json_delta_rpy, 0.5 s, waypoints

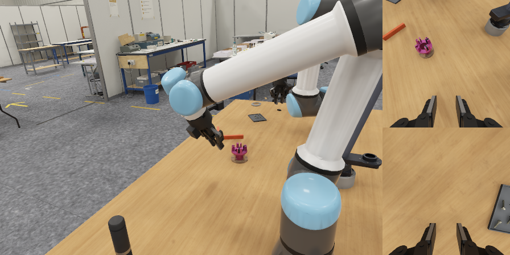R 347 -640 87, 0 0 -100, 68 74 0, 33. L 382 209 191, -21 -46 -87, -91 42 0, 31. Camera 34 938 586, 48 -79 -38, -87 -49 -8

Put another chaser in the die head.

{"right": {"position": {"x": -0.6, "y": -41.6, "z": -28.2}, "rotation": {"roll": -0.4, "pitch": 0.2, "yaw": -2.1}}, "left": {"position": {"x": 0.4, "y": -0.7, "z": -0.3}, "rotation": {"roll": 0.1, "pitch": 0.0, "yaw": 0.0}}}
